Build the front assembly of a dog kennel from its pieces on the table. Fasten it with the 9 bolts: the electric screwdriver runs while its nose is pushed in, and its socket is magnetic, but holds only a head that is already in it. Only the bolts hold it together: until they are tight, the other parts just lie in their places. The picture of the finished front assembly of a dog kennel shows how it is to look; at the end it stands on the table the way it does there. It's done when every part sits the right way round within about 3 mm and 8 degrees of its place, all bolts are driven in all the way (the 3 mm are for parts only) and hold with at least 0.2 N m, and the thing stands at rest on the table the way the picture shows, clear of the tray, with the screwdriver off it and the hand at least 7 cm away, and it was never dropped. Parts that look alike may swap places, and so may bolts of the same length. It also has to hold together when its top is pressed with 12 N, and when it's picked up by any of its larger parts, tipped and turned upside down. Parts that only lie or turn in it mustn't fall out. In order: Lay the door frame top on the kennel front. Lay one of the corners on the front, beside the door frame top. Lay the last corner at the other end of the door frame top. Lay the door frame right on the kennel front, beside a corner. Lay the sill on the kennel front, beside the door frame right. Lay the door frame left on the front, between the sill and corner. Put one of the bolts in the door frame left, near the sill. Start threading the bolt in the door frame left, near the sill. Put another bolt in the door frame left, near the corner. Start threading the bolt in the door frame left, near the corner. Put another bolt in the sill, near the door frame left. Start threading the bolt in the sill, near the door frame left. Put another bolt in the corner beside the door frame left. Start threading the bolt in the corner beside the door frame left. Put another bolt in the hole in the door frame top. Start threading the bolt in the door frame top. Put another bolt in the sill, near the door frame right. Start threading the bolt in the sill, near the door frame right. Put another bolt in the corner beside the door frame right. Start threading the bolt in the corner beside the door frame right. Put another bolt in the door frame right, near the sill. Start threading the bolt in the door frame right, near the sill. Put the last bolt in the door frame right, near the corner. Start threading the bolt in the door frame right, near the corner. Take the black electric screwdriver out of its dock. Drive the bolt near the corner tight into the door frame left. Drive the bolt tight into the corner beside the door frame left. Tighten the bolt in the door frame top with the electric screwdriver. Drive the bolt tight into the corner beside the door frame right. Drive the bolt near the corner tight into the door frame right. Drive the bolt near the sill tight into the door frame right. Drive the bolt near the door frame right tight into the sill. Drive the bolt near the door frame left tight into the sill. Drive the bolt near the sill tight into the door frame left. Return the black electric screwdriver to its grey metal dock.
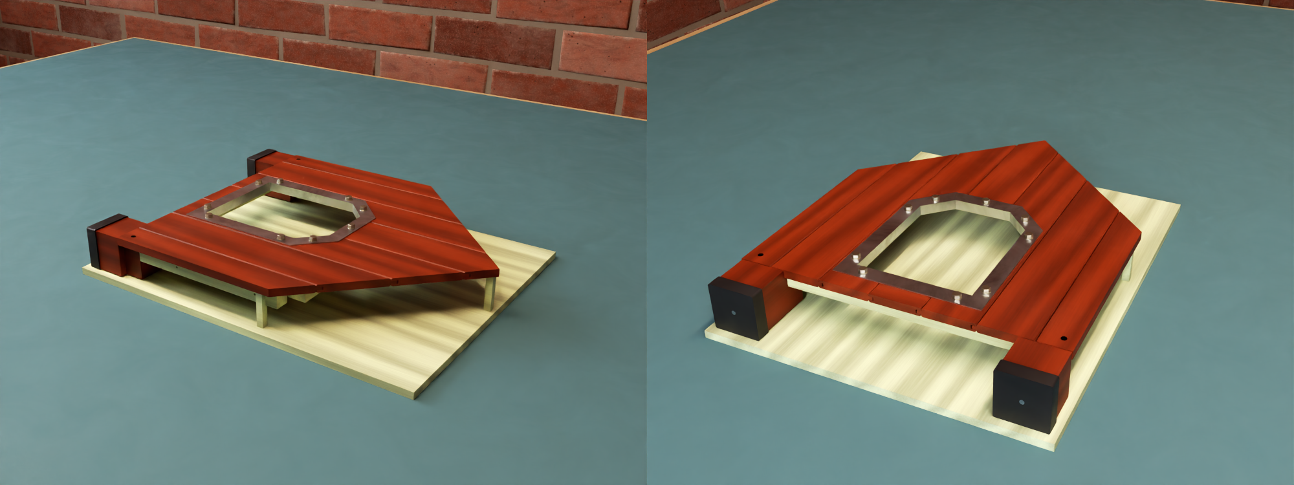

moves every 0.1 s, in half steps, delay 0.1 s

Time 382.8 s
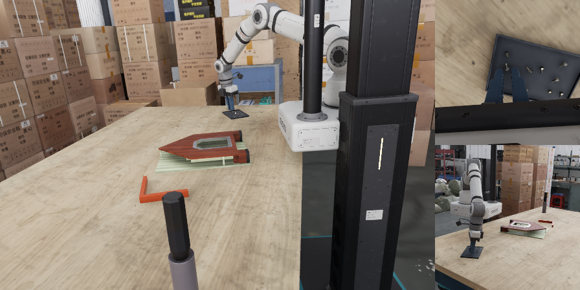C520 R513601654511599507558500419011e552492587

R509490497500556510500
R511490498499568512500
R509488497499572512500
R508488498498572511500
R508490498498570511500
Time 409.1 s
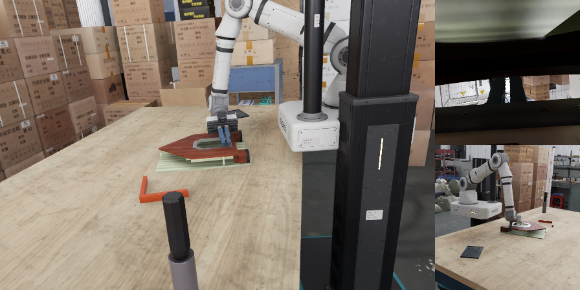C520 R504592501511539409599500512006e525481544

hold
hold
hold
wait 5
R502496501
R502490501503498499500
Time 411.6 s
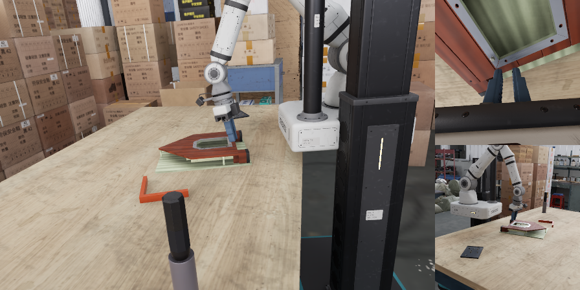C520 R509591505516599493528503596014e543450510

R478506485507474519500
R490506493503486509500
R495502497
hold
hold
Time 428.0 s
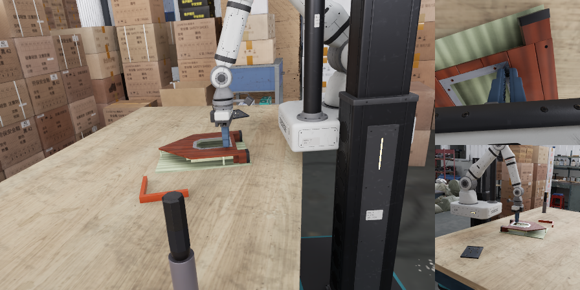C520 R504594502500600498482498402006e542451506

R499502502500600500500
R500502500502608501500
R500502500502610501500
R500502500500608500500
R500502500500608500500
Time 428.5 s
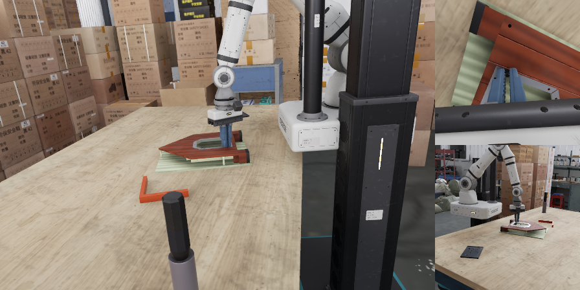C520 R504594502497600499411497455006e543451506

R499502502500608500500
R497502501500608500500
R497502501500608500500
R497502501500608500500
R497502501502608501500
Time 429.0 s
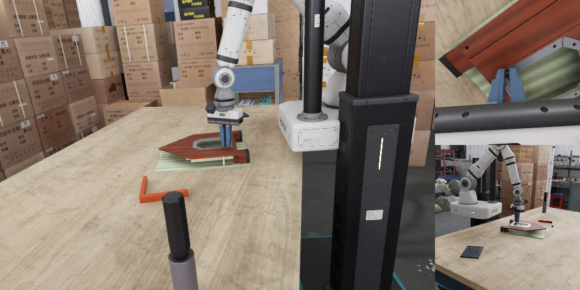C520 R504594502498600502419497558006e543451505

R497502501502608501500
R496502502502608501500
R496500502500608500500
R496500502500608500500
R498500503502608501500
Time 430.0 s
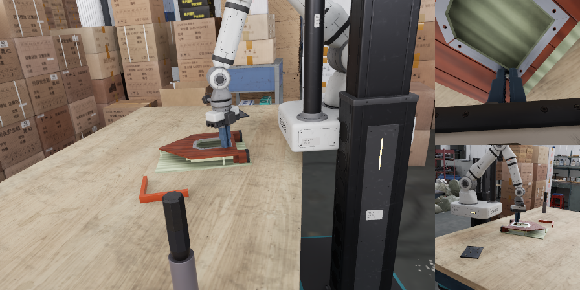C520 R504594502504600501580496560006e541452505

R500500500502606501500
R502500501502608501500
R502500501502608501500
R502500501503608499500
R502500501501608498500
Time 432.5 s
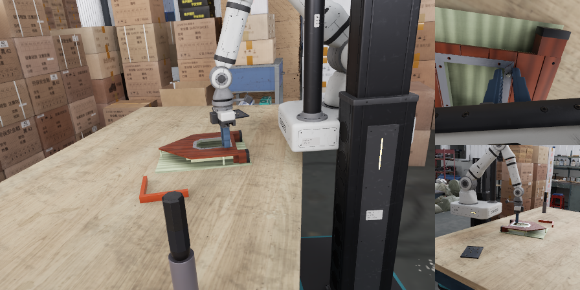C520 R504594502500600500527500404014e542451506

hold
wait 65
R500498500500478500500
R500496500500438500500
R500496500500410500500
R501498498500400500500
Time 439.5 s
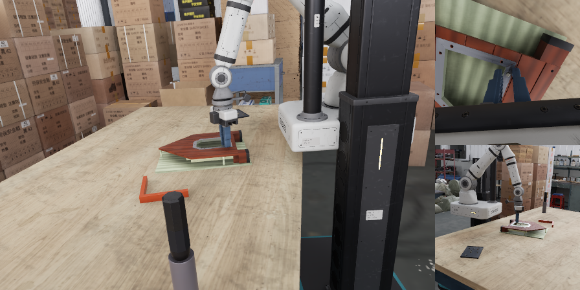C520 R504594502500600500561500421014e542451506

R501500498500400500500
R502500501500400500500
R502500501500400500500
R500500500498398499500
R500500500498398499500
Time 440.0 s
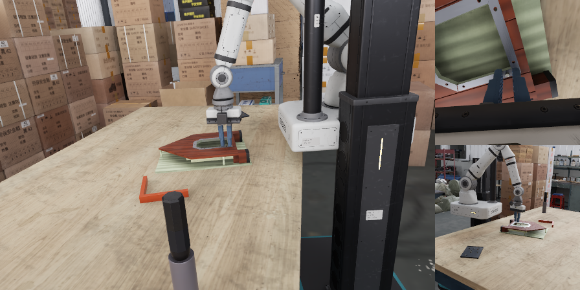C520 R504594502500600499600500501014e542451505

R499500502500400500500
R501498503500400500500
R500498500500398500500
R500500500500398500500
R501500498500400500500
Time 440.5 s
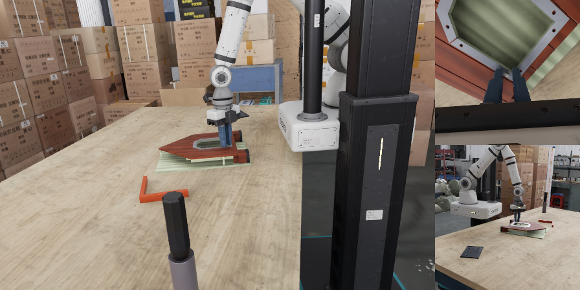C520 R504594503501600500559500581014e542451506

R501500498500400500500
R500500500500398500500
R499500502501398498500
R499500502500400500500
R500500500500400500500
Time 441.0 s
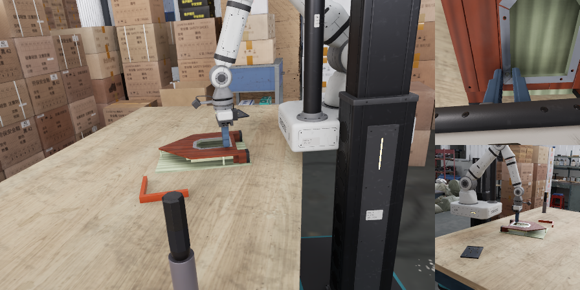C520 R504594503501600500480500598014e542451505

R500500500500400500500
R500500500500398500500
R500500500500398500500
R500500500500400500500
R500500500500400500500
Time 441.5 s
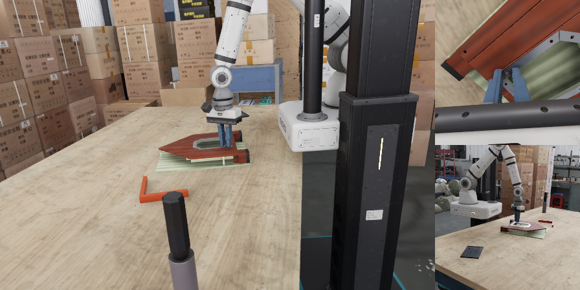C520 R503594502501600501406500534014e542451505

R500500500500400500500
R500498500500398500500
R500498500500398500500
R500500500500400500500
R500500500500400500500
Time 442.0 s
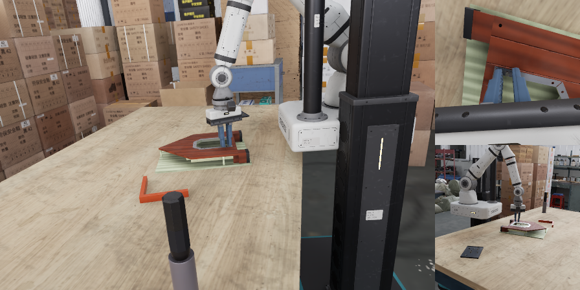C520 R503594502500600501412500453014e542451505

R500500500500400500500
R500500500500398500500
R500500500500398500500
R500500500500422500486
R500500500500462500500
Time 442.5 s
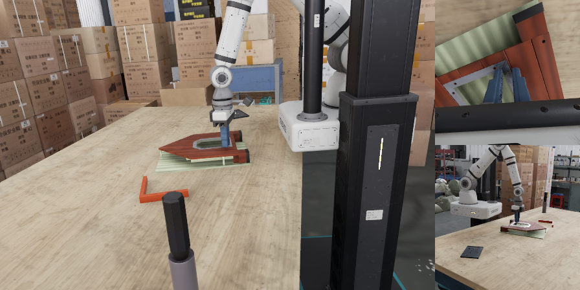C520 R504594502500600500488500401014e542451505

hold
hold
R500500500500500500500
hold
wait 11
R500500500497504501500
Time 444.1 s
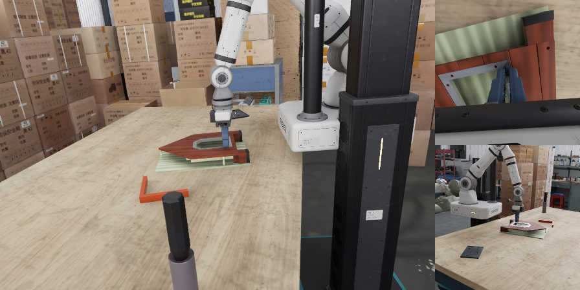C520 R504594502500600500492500400006e542451505

R502502501497518501500
R502502501497556501500
R502502501500590500500
R502502501500604500500
R502502501500608500500
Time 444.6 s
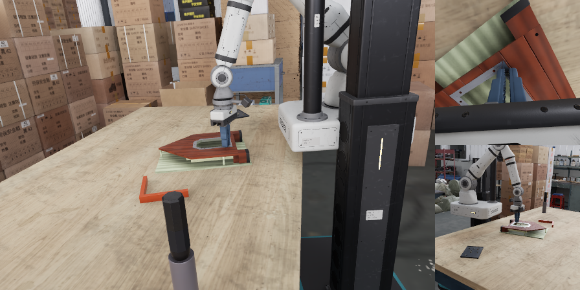C520 R504594502499600499440499420006e543451506

R502502501500608500500
R502502501501608498500
R502502501501608498500
R502502501500608500500
R503502502500608500500
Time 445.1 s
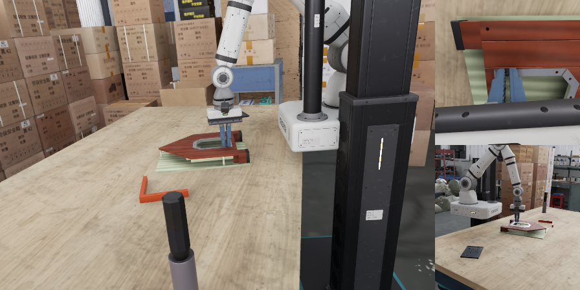C520 R503594502499600501400499496006e543451505

R503502502500608500500
R502502501500608500500
R502502501501608498500
R502502501501608498500
R503502499500608500500
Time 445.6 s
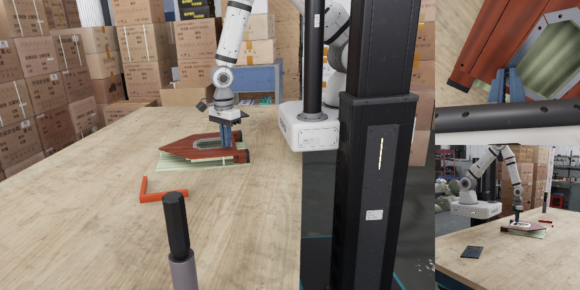C520 R504594503500600502450499587006e542451505

R503502499500608500500
R503502499500608500500
R503502499500608500500
R503502499500608500500
R503502499500608500500
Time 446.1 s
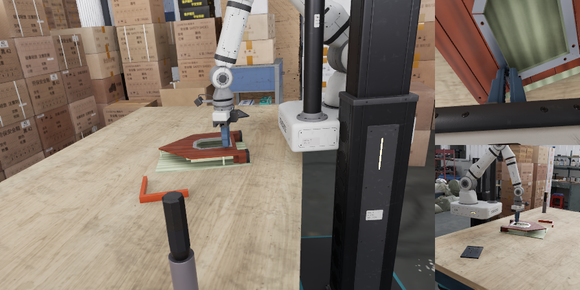C520 R504594502501600502536498593006e542451505

R501502498500608500500
R503502499498608499500
R503502499498608499500
R502502501500608500500
R502502501500608500500
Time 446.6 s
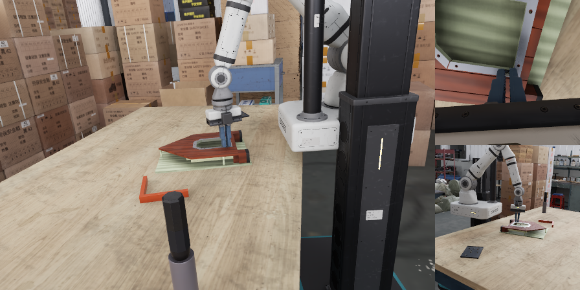C520 R504594502502600500598498521006e542451505

R500502500500608500500
R500502500500608500500
R500502500500608500500
R500502500500608500500
R500502500500608500500
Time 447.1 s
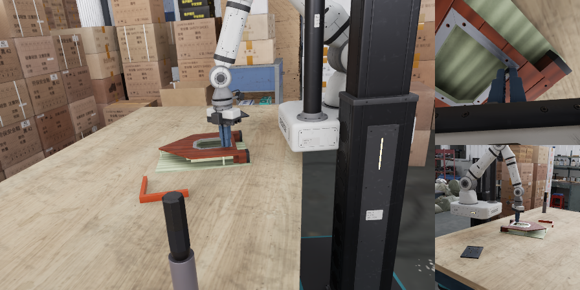C520 R504594502501600499571499430006e542451506

R502502501500598500500
R502502501500558500500
R502502501500520500500
hold
hold
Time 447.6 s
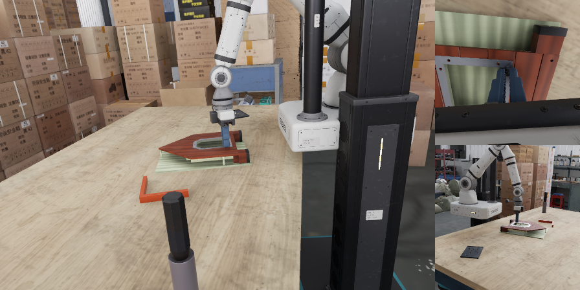C520 R504594502500600498522499403006e542451506

hold
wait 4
R500502500501498498515
R502500501503494499508
R502498501503490499500
hold
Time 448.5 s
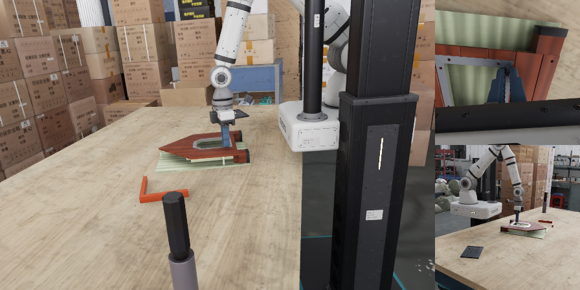C520 R504594502500600500525499403011e542451506

hold
hold
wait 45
R500498500
R499492502
R497484505500498500500
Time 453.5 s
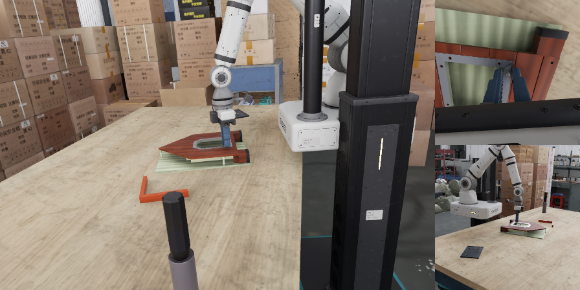C520 R504594502500600500527500404014e542451506

R492476512499492502500
R483472522499486502497
R472474541501478503507
R463480562501470503500
R457488582501462503500
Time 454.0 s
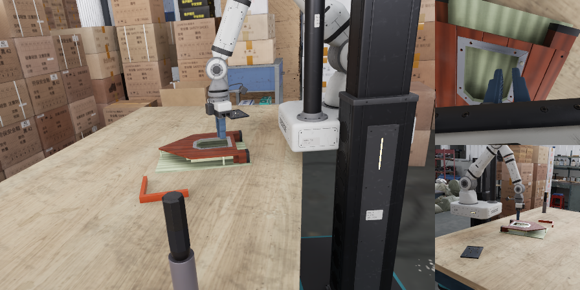C520 R499588509499600499539500408011e546448509

R452496596503456502500
R453502601503454502500
R458502605503454502500
R467498606503454502500
R474498606505456503500
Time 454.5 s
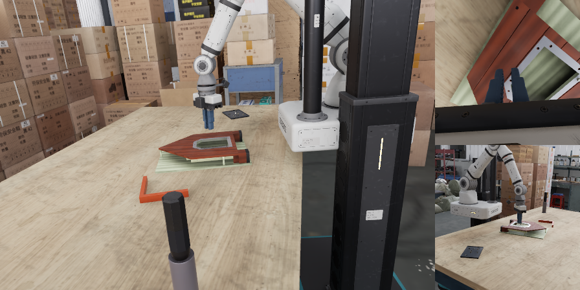C520 R487587537497600500575502434011e542453526

R479502609505456503500
R484504613505456503500
R492500615506458502500
R501498616506458502500
R505498614506458502500
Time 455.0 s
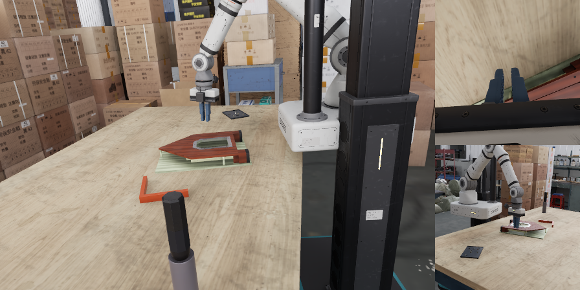C520 R484587567494600502595506468011e542457541

R508498614506460502500
R513498613507460500500
R521498611507460500500
R527500610507462497500
R530500609507462497500
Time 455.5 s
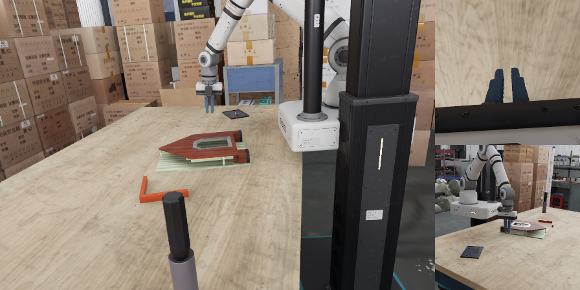C520 R489587597493600504600507504011e546462556

R534502607508462498500
R540502605507462500500
R549500603508462498500
R553500601507464497500
R550500597508464496500
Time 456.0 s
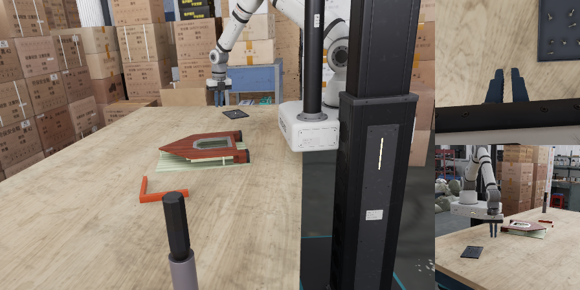C520 R499587623492599508593505536011e551466567

R547508587508468496500
R542520570507474497500
R536536551504480498500
R525548531503488499500
R514554515501494498500
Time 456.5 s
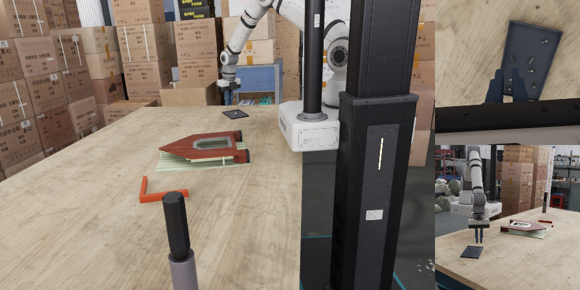C520 R510594642492599510581501558011e556474580

R505544503
R500530500
R500514500502500501500
R500504500
hold
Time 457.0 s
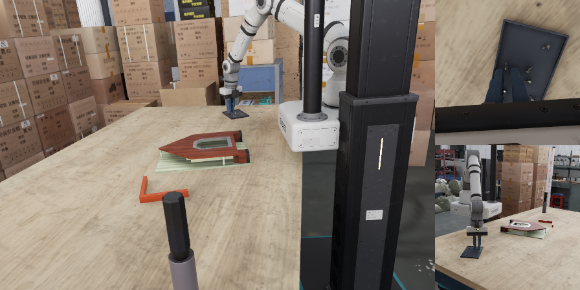C520 R511601643492599510581500559011e555479582

hold
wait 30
R501504498500496500500
R501508498500492500500
R501510498
R501508498
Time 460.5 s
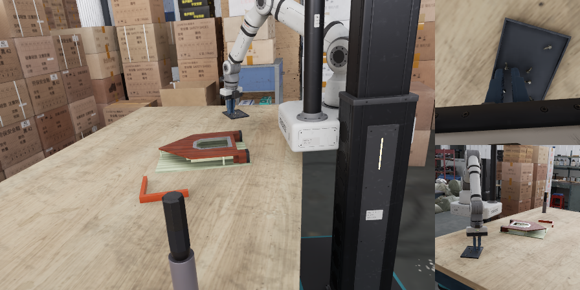C520 R511602643492599510579500562011e555479582

R501508498
R500508500
R499506502
R500506500
R501506498
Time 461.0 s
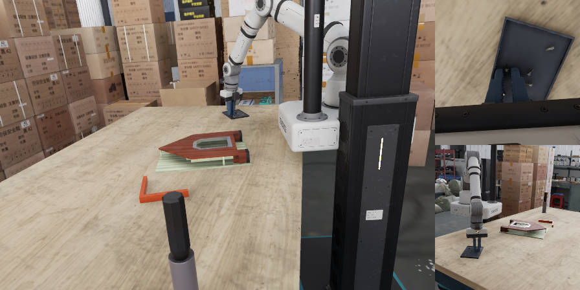C520 R511604643492599510579500562011e555481583

R500500500
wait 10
R498500499500500500497
hold
R500500500500500500507
hold
R500500500500500500497
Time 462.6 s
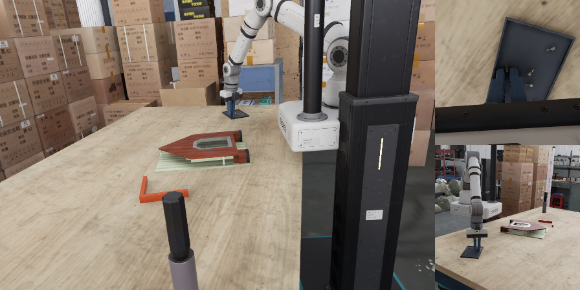C520 R511604643492599510579500562007e555481583

hold
R500500500500500500497
hold
hold
hold
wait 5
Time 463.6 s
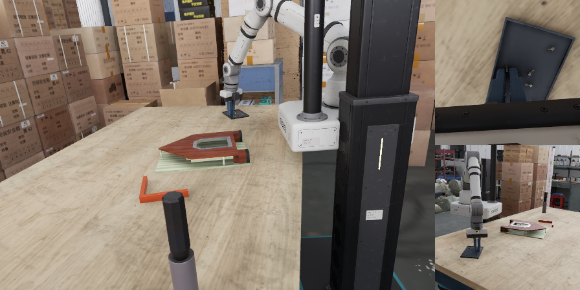C520 R511604643492599510579500562006e555481583

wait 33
R501498498
R501492498
R498482499
R498466499
R499452497
R497440491498500499500
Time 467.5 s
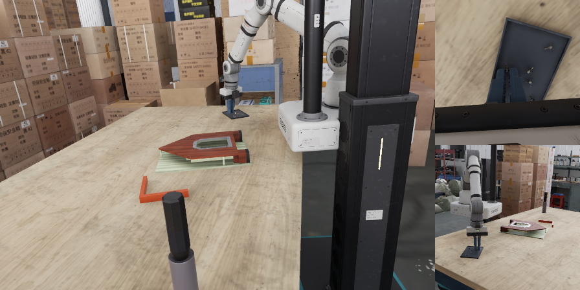C520 R511599642492599510579500562006e556476581

R493438481494502498500
R488446461488504499500
R481460439484506499500
R473476419478508497500
R467486405473510496500
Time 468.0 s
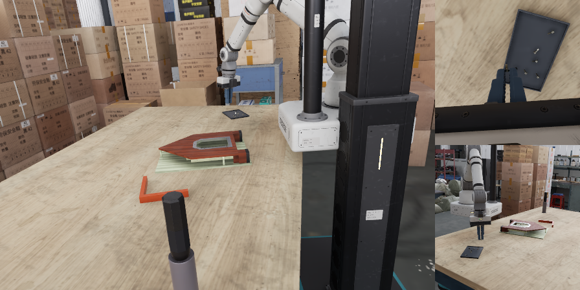C520 R507586632493600502581505559006e556468574

R470492398472510495500
R474494393470510494500
R473498390470510494500
R472500387470510494500
R475500387470510491500
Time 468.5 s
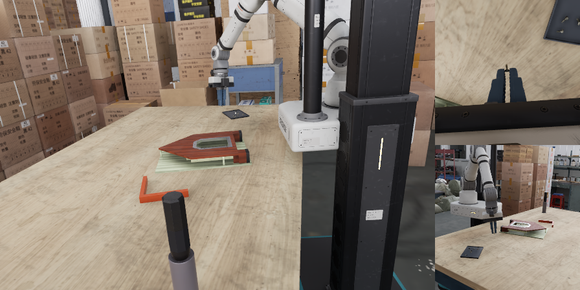C520 R500584604496597477586515548006e550466567

R480498387470510491500
R481498388470510491500
R481498388470510491500
R485500386469508489500
R488498386470508487500
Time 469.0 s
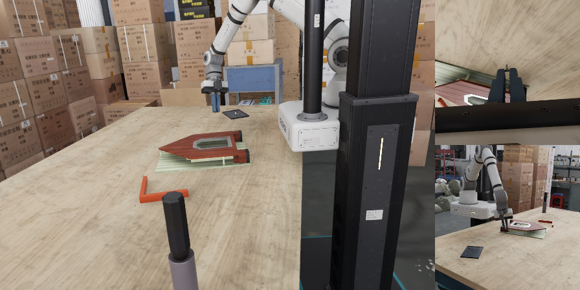C520 R494584575501588452591519536006e544467561

R489496384470508487500
R491494385468510486500
R490496387467510485500
R491496388467508485500
R494498385468508483500
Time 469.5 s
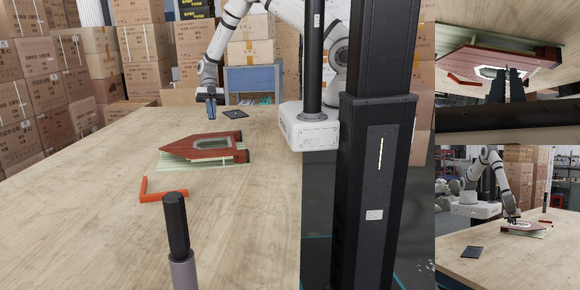C520 R491582545506570429596515524006e537470554

R495498386469508481500
R498504392469508481500
R500510401471508483500
R500514418474506485500
R500518435479504488500
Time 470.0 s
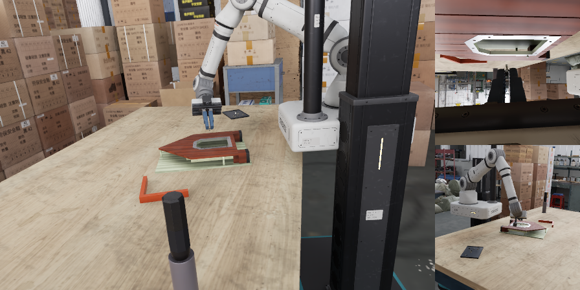C520 R490583516511548413599504514006e528477546

R501520460487504491500
R500518478
R501510491
hold
hold
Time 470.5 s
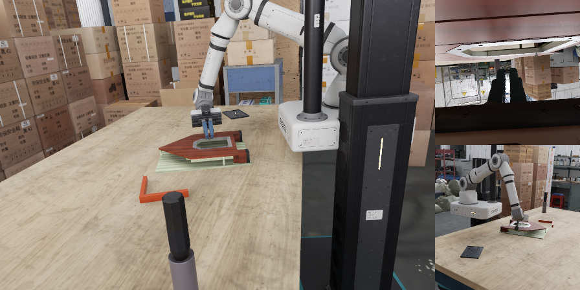C520 R490587509511540409599500512006e524482545

hold
hold
hold
R500500500498500499500
hold
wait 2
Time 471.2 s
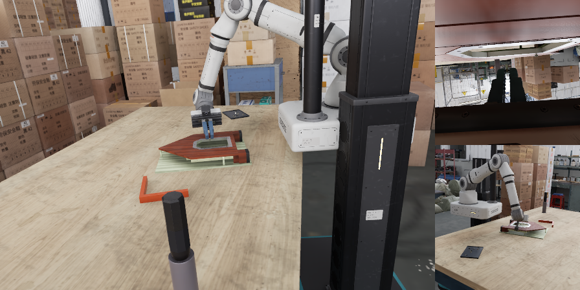C520 R490587509511540409599500512006e524482545

hold
R497500498
R492502490
R487504479
R483508472
R481510470
R485510473
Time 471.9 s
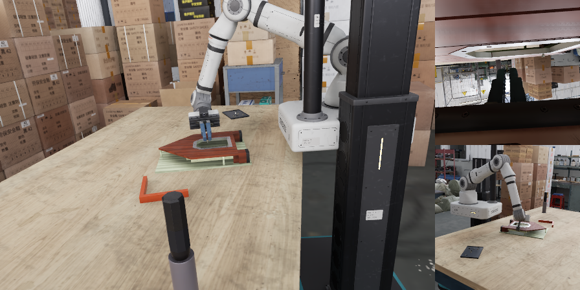C520 R488588505511540409599500512006e523483542

R491508482
R496508488
hold
R499502497
hold
